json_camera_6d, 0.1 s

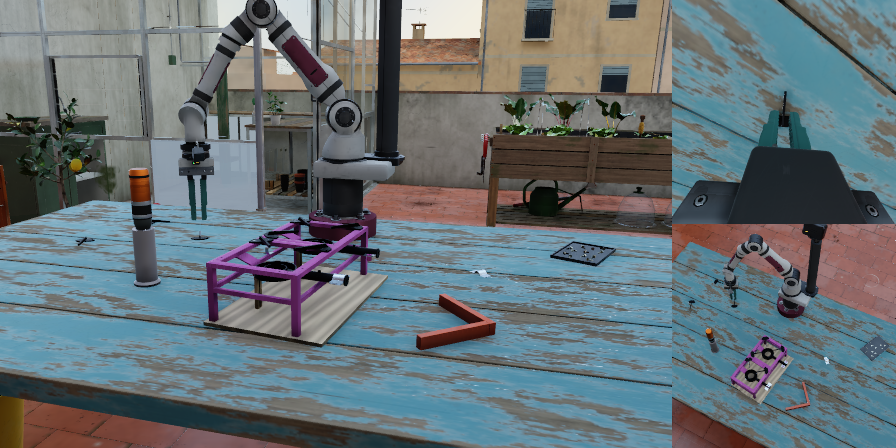R -333 -22 1380, 1 98 19, 98 -5 21, 12. Camera 364, 1 -97 -24
{"arm": {"position": [-0.333, -0.022, 1.380], "rotation": [-0.216, -0.183, 0.959, 0.976, -0.046, 0.211], "gripper": 0.012}}

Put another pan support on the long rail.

{"arm": {"position": [-0.332, -0.005, 1.383], "rotation": [-0.216, -0.183, 0.959, 0.976, -0.045, 0.212], "gripper": 0.012}}
